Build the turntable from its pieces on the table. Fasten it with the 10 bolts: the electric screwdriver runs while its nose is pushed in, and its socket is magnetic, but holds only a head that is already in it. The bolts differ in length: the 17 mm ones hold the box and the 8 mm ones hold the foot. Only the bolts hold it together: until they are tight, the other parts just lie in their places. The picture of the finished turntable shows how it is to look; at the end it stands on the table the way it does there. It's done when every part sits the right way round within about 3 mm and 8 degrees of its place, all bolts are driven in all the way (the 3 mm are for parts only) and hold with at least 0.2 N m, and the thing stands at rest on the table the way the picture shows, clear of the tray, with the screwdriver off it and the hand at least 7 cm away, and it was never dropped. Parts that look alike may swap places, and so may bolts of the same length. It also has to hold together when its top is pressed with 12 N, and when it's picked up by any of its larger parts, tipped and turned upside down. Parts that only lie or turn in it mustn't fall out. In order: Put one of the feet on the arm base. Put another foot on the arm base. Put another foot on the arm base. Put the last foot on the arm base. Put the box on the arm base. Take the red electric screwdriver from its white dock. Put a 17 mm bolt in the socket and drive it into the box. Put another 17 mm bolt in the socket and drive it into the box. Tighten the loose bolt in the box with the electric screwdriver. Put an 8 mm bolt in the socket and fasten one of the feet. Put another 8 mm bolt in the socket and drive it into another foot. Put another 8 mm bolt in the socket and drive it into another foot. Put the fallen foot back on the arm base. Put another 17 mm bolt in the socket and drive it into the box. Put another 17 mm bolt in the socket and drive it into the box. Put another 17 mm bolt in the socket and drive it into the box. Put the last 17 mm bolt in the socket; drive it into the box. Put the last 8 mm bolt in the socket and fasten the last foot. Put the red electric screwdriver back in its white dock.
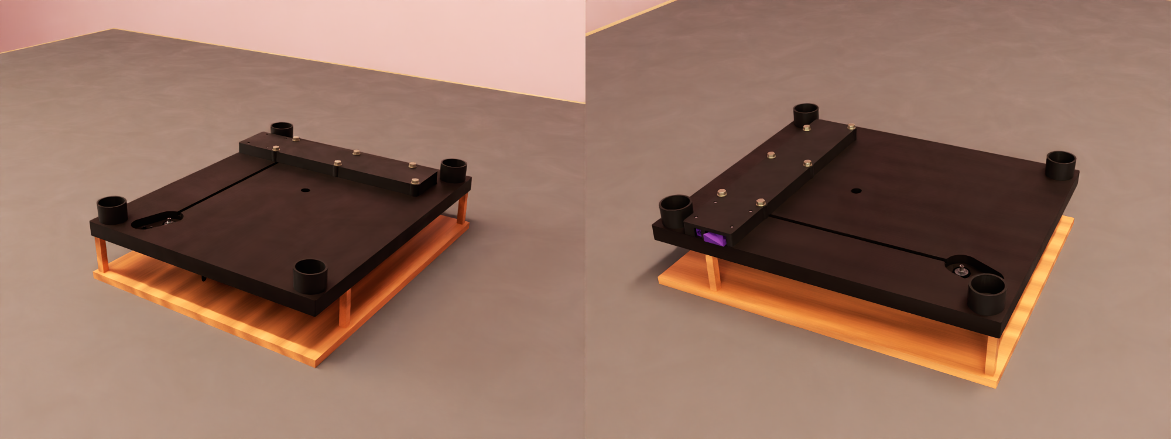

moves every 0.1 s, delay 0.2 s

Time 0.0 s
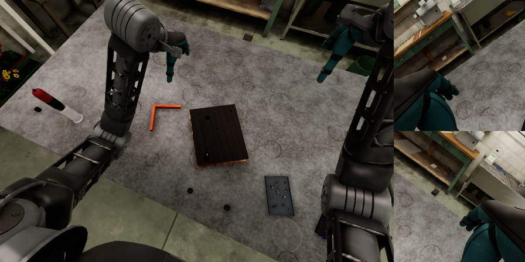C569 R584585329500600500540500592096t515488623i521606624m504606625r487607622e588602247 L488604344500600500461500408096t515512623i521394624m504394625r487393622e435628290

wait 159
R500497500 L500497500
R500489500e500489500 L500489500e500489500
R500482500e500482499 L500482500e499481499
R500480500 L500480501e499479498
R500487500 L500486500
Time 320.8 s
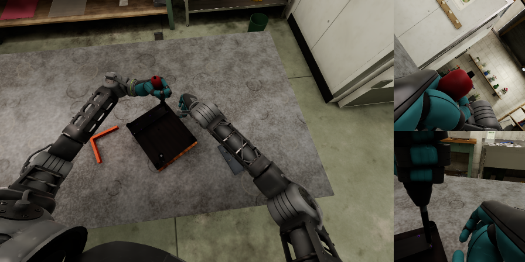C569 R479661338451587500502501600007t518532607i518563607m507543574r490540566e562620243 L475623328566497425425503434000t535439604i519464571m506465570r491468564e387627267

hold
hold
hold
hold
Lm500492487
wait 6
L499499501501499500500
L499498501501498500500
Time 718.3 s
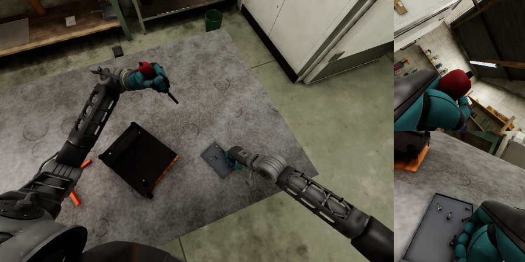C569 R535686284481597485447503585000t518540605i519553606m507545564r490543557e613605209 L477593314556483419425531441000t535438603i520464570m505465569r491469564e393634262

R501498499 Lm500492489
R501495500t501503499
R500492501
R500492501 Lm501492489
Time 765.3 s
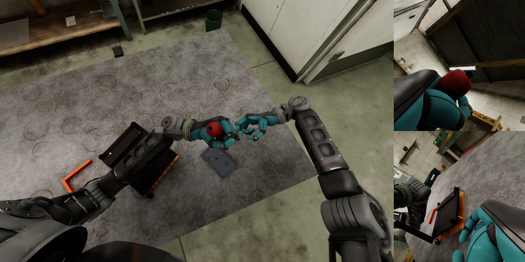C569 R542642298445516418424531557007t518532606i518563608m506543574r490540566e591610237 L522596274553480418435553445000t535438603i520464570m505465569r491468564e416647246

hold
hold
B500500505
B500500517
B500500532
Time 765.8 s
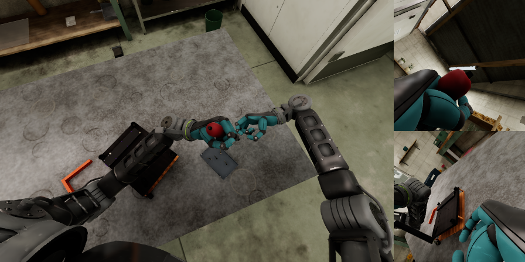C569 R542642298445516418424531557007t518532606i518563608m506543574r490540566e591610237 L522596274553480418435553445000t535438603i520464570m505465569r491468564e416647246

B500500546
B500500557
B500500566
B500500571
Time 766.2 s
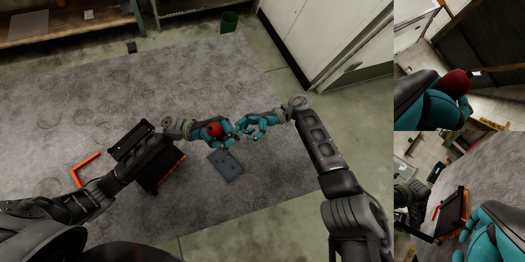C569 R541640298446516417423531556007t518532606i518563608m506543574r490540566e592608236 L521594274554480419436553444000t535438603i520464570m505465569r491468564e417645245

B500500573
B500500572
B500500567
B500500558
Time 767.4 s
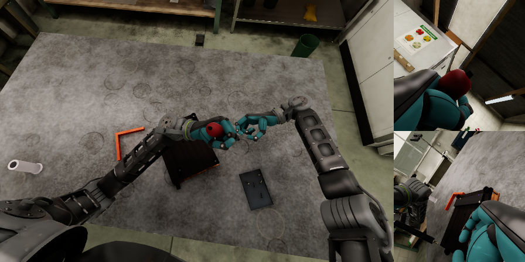C568 R543640296445516418425531558007t518532606i518563608m506543574r490540566e592607235 L523593272553480417435553446000t535438603i520464570m505465569r491468564e417644244

hold
hold
hold
hold
hold
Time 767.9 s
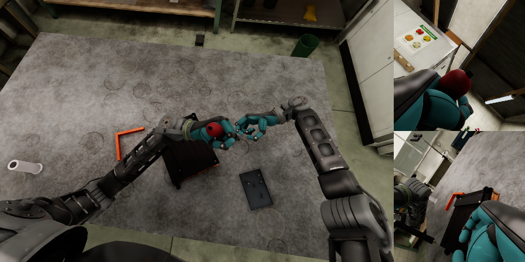C568 R543640296445516418425531558007t518532606i518563608m506543574r490540566e592607235 L523593272553480417435553446000t535438603i520464570m505465569r491468564e418644244

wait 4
R497501502502502499500 L497501502500500501500
R490504506507506497500 L488504506500499503500
R479508510511510496500 L477508510499499506500r499490490
R466513513512512494500 L467511515498499509500
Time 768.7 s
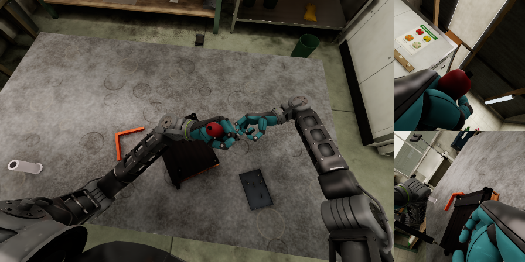C568 R543640297444518419425531559007t518532606i518563608m506543574r490540566e593607235 L523594273553480417435552445000t535438603i520464570m505465569r491468564e417644244

R457515514512512494500 L462512519497498510500
R454514515512512493500 L460512521497498510500
R453512514512512492500e498507496 L460512520497498510500i501490485
R454510512511512492500 L460512520497498510500
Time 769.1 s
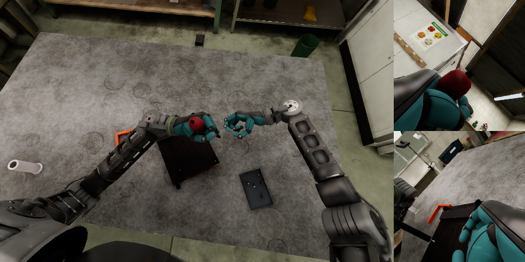C568 R529646303434535433438525574007t518532606i518563608m506543574r490540566e594611230 L510598279557483420430542442000t535438603i520464570m505465569r491469563e404641244

R454508511511512491500 L459513521497499510500r499490491e467481499
R453507510510513491500 L459515521497499510500
R450507509510513490500 L460515521497498510500
R447507507509512490500 L461515521496498510500
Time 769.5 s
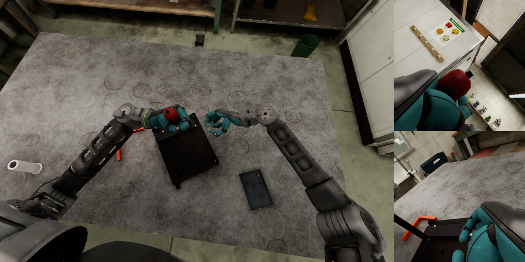C568 R509651309430553452454519587007t518532606i518563608m506543574r490540566e592613229 L493604288561487422427528438000t535438603i519464570m505465569r491469563e390634242

R445506506509511490500 L462515521496498511500e476480502
R445504504508511489500 L462514521497499511500
R450504501508512488500 L465514518498499509500i502490486
R463508498508513488500 L476516512498499506500
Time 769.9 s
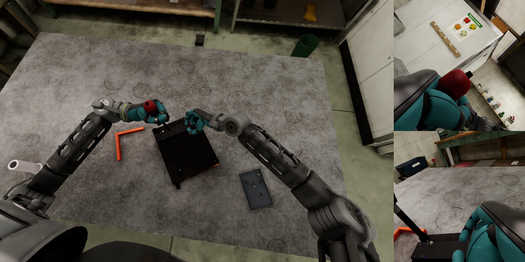C568 R487655313432568472473511595007t518532606i518563608m506543574r490540566e587613235 L476611297566492425426513434000t535438603i519464570m505465569r491469563e379626242

R478511495507513488500 L488519506499499504500
R489508493506512487500 L497517502
R494504494504510489500 L501512501
R498502498502506494500
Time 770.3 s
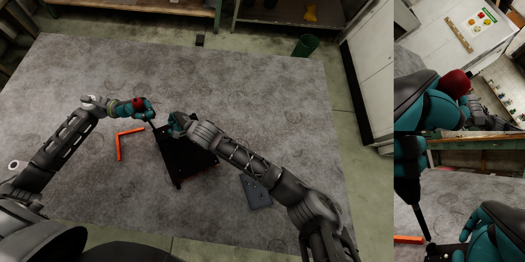C568 R471658313442581492491504600007t518532606i518563608m506543574r490540566e576617238 L465618302567496426426503433000t535438603i520464570m505465569r491469563e375622242

R500501500 Lr499490492
hold
hold
R500500500
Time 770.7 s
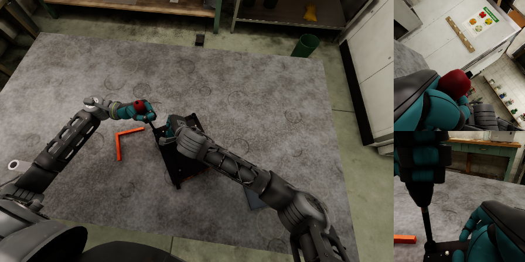C568 R470659312450587500501500600007t518532606i518563608m506543574r490540566e571620238 L465622303567496426426503432000t535438603i520464570m505465569r491468564e376623241

hold
Lr499490491
L500500500
hold
hold
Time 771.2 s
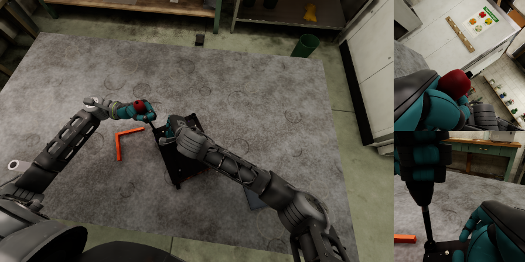C568 R470659311450587500501500600007t518532606i518563608m506543574r490540566e571620238 L465622303567496426426503433000t535438603i520464570m505465569r491468564e375623241

hold
hold
hold
hold
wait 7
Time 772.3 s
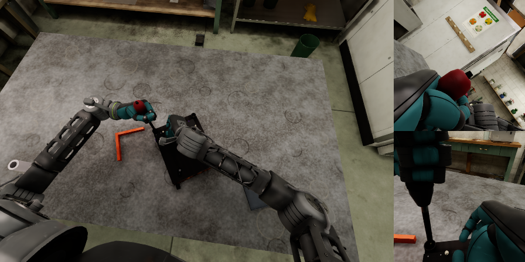C568 R470659311450587500501500600007t518532606i518563608m506543574r490540566e571620238 L465622303567496426426503433000t535438603i520464570m505465569r491468564e375623241

Li501490487
hold
hold
hold
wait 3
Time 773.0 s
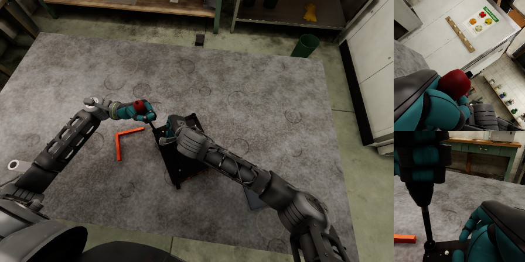C568 R470659311450587500501500600007t518532606i518563608m506543574r490540566e571620238 L465622303567496426426503433000t535438603i520464570m505465569r491468564e375623241

hold
Lr500490491
Li502490486
hold
hold
hold
Lr499490491
Lm499492489
hold
hold
hold
Lm500492489
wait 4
Lm501492489
hold
L499501500
L499502500r499490491
L499502500
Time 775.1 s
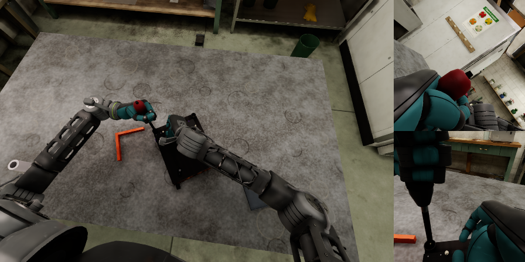C568 R470659311450587500501500600007t518532606i518563608m506543574r490540566e571620238 L465622303567496426426503433000t535438603i520464570m506465569r491468564e375623241

hold
L500501500
L500502500e498498502
L500504500m500492489
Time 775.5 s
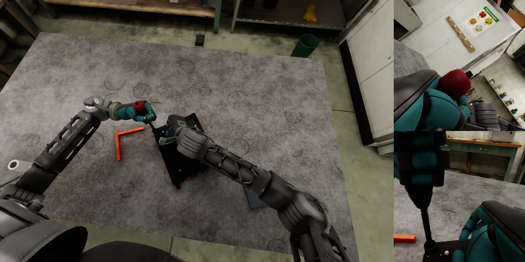C568 R470659311450587500501500600007t518532606i518563608m506543574r490540566e571620238 L465623302567496426426503433000t535438603i520464570m506465569r491468564e376623241

L500504500
L501503500
L501503500
L500503501
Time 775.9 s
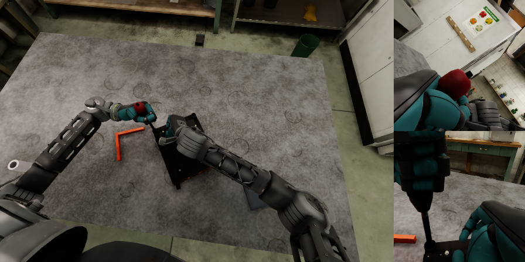C568 R470659311450587500501500600007t518532606i518563608m506543574r490540566e571620238 L465624302567496426426503433000t535438603i520464570m506465569r491468564e375623241

hold
L499501501
L500501501
L500499500
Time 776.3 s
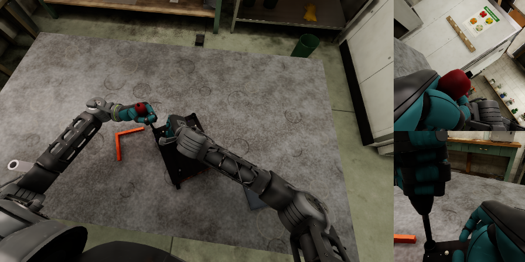C568 R470659311450587500501500600007t518532606i518563608m506543574r490540566e571620238 L465625302567496426426503433000t535438603i520464570m506465569r491468564e376623241

hold
hold
hold
Lm499492489
hold
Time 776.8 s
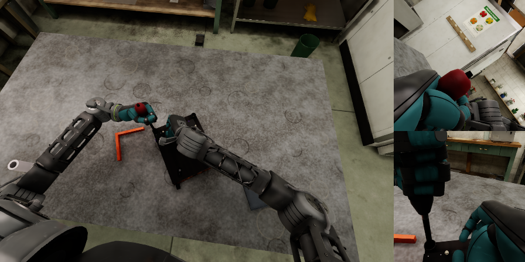C568 R470659311450587500501500600007t518532606i518563608m506543574r490540566e571620238 L465625302567496426426503433000t535438603i520464570m506465569r491468564e376623241

hold
hold
Lm500492489
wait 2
L501499500500498501500
hold
Lm501492489
L500500500501499500500
hold
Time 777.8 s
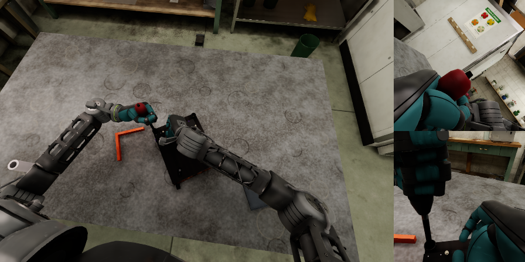C568 R470659311450587500501500600007t518532606i518563608m506543574r490540566e571620238 L465625302569496427427503431000t535438603i520464570m505465569r491468564e376623240

L500500500
L500501500
hold
L499501501m500492489
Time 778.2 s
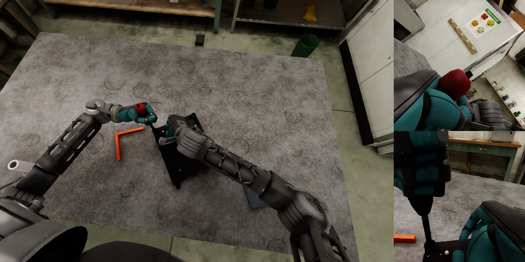C568 R470659311450587500501500600007t518532606i518563608m506543574r490540566e571620238 L466625302569496428428503431000t535438603i520464570m506465569r491468564e376623240

L499501501
L499501500
hold
L500501500r499490490
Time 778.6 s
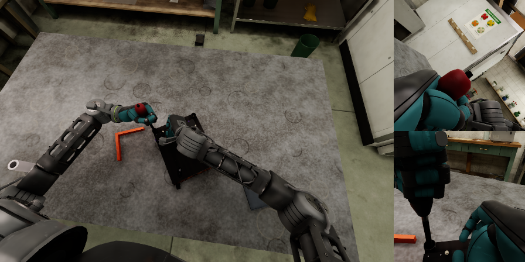C568 R470659311450587500501500600007t518532606i518563608m506543574r490540566e571620238 L465626303569496428428503431000t535438603i520464570m506465569r491468564e376624240

hold
hold
L500499500
hold
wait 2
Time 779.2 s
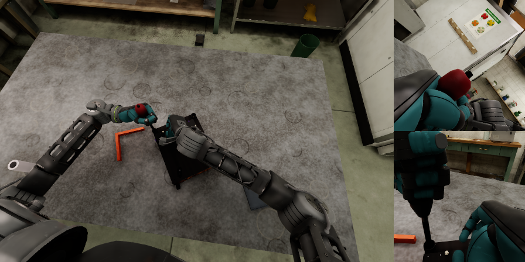C568 R470659311450587500501500600007t518532606i518563608m506543574r490540566e571620238 L465626302569496428428503431000t535438603i520464570m506465569r491468563e376624240

Lr499490491
hold
Li501490486
hold
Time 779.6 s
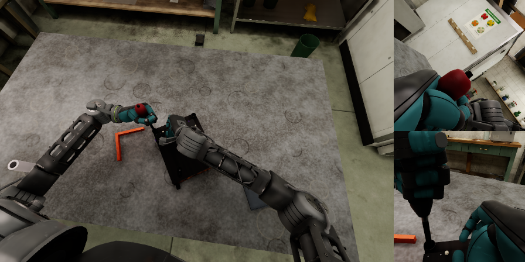C568 R470659311450587500501500600007t518532606i518563608m506543574r490540566e571620238 L465626302569496428428503431000t535438603i520464570m506465569r491468564e376624240

Lm499492489
hold
L501499501
L502500502m500492489
L502501502
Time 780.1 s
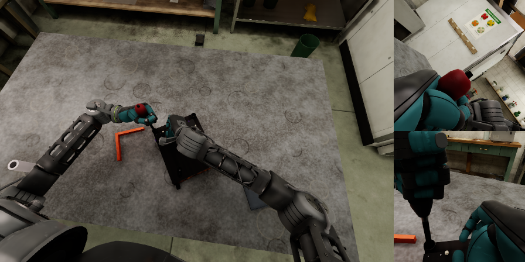C568 R470659311450587500501500600007t518532606i518563608m506543574r490540566e571620238 L465626302569496428428503431000t535438603i519464570m505465569r491468564e376624240

L502502501
L502501499
L502501498
L500502497
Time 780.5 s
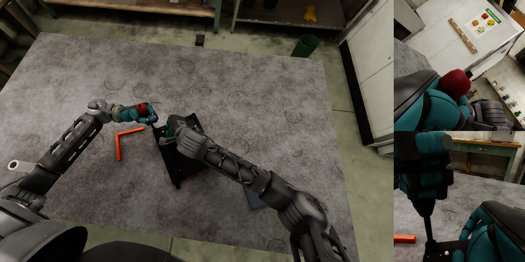C568 R470659311450587500501500600007t518532606i518563608m506543574r490540566e571620238 L466627303569496428428503431000t535438603i520464570m505465569r491469564e376624240

Li502490486
L498501499m501492489
L498501501
L499501502
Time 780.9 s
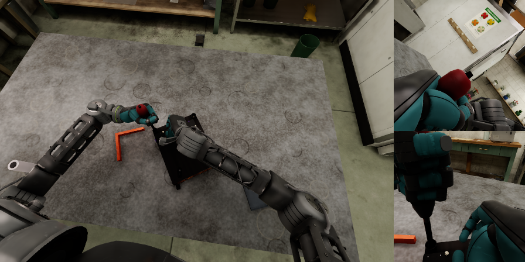C568 R470659312450587500501500600007t518532606i518563608m506543574r490540566e571620238 L466627302569498428428504431000t535438603i520464570m505465569r491468564e376624240

L501501502
L502501501m500492489
hold
hold
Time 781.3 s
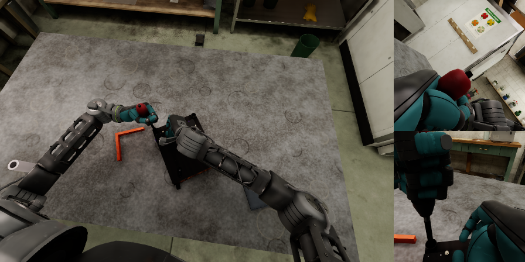C568 R470659311450587500501500600007t518532606i518563608m506543574r490540566e571620238 L466627303569497428428503431000t535438603i520464570m506465569r491468564e376624240

L500501499
L499501499
hold
L499502501
hold
L500501501499500499500
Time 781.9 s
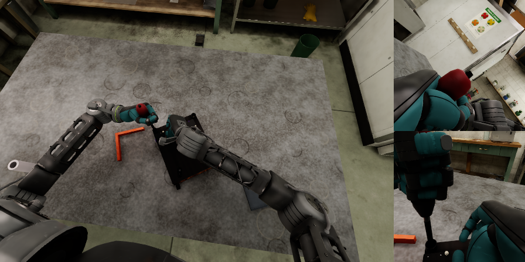C568 R470659311450587500501500600007t518532606i518563608m506543574r490540566e571620238 L466627303569497428428503431000t535438603i520464570m506465569r491468564e376624240

L500502500498500499500r499490492
L500503499m499492489
L500504499499501499500
L501504499
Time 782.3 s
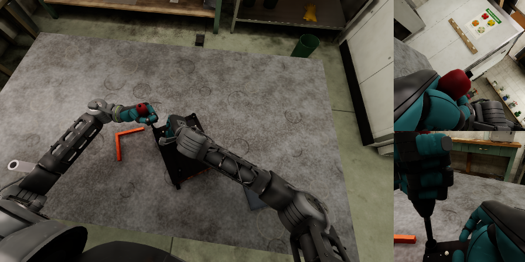C568 R470659312450587500501500600007t518532606i518563608m506543574r490540566e571620238 L466627303569496428428503431000t535438603i520464570m506465569r491468564e377624240

L501504499498500499500r499490491
Li501490486m500492489
hold
hold
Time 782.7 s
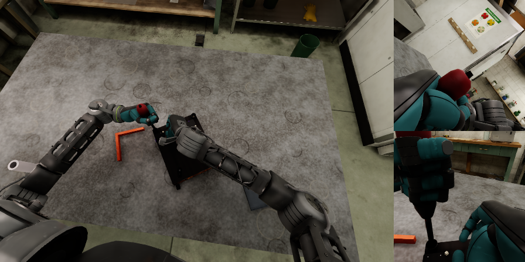C568 R470659312450587500501500600007t518532606i518563608m506543574r490540566e571620238 L466627303569496428428503431000t535438603i520464570m505465569r491468564e377624241

L500504499
hold
hold
hold
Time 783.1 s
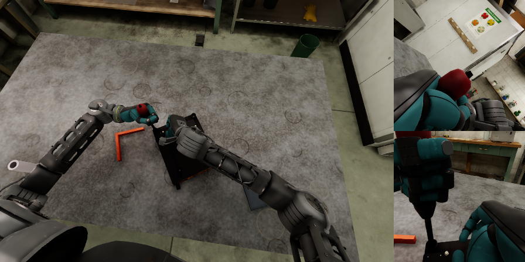C568 R470659312450587500501500600007t518532606i518563608m506543574r490540566e571620238 L466628303569496428428503431000t535438603i520464570m505465569r491468564e377624240

hold
hold
hold
Lm500492489
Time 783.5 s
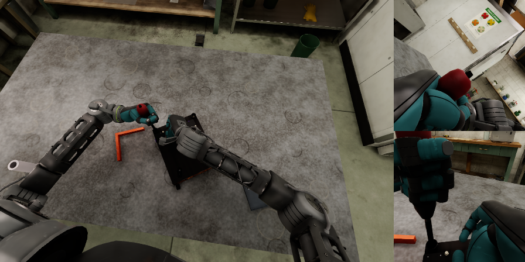C568 R470659312450587500501500600007t518532606i518563608m506543574r490540566e571620238 L466628303569496428428503431000t535438603i520464570m505465569r491468564e377624240

hold
hold
L499505499
hold
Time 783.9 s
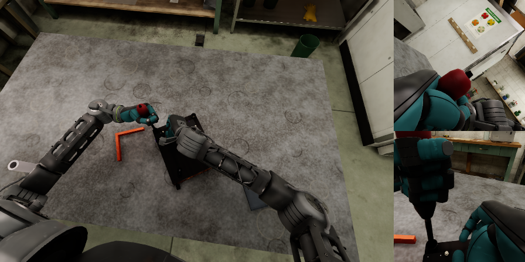C568 R470659312450587500501500600007t518532606i518563608m506543574r490540566e571620237 L466628303569496428428503431000t535438603i520464570m505465569r491468564e377624240

L500500499500500500500
L500500499499500499500
L500501500
Li502490486
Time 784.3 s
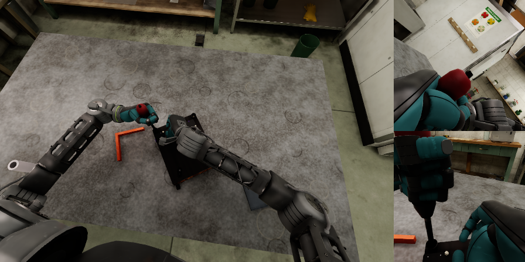C568 R470659311450587500501500600007t518532606i518563608m506543574r490540566e571620238 L466627303569498428428503431000t535438603i520464570m505465569r491468564e377624240

hold
hold
hold
hold
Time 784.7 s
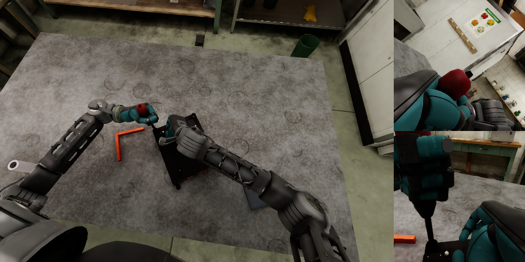C568 R470659311450587500501500600007t518532606i518563608m506543574r490540566e571620238 L466627303569496428428503431000t535438603i520464570m505465569r491468564e377624240

hold
hold
L500501500
L500498500
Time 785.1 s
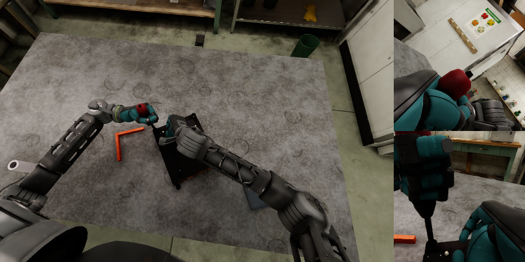C568 R470659312450587500501500600007t518532606i518563608m506543574r490540566e571620238 L466627303569496428428503431000t535438603i520464570m505465569r491468564e377624240

L500496500500500500500i501490486
L500497499
L500498500500500500500
hold
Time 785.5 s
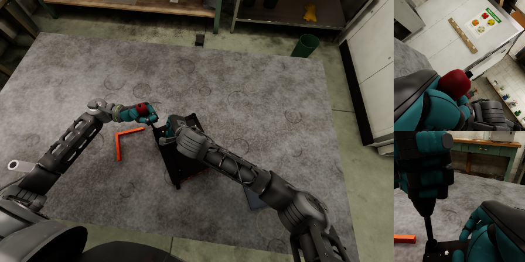C568 R470659311450587500501500600007t518532606i518563608m506543574r490540566e571620238 L466626303569497428428503431000t535438603i520464570m505465569r491468564e377624240

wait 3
L500499500
hold
L500496500
L501491499r500490490
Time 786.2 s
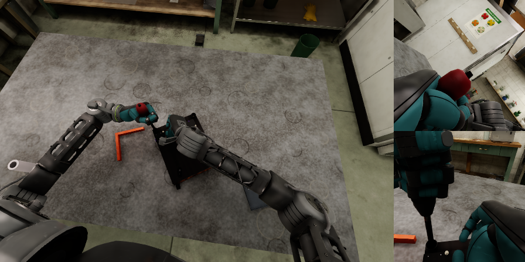C568 R470659311450587500501500600007t518532606i518563608m506543574r490540566e571620238 L466626303569496428428503431000t535438603i520464570m505465569r491468564e377624240

L501489499
L500489500
L499492501
Lr499490491
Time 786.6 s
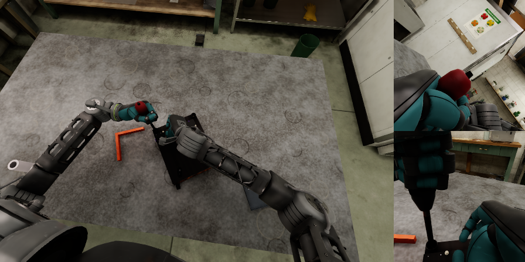C568 R470659311450587500501500600007t518532606i518563608m506543574r490540566e571620238 L467623303569496428428503431000t535438603i520464570m505465569r491468564e376623240

L500499500
Lm501492489
Li502490486
hold
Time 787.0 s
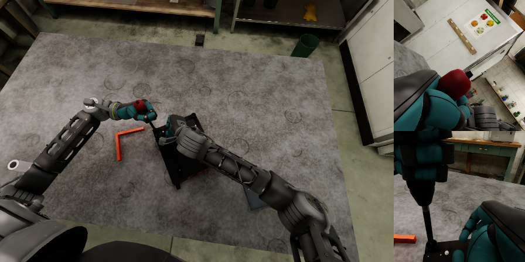C568 R470659311450587500501500600007t518532606i518563608m506543574r490540566e571620238 L466621303569496428428503431000t535438603i520464570m506465569r491468564e375623241

hold
Lm500492489
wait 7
Lm499492489
hold
Li501490486
Lr499490491
hold
Lm500492489
hold
